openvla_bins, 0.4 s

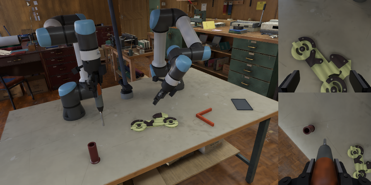R -187 -7 846, 8 90 43, 20 -44 88, 35. L 114 40 1090, -36 67 65, 57 -39 72, 85. Camera 1445, -7 -90 -44

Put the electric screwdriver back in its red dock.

95 143 81 130 148 138 3 128 128 128 128 128 128 255
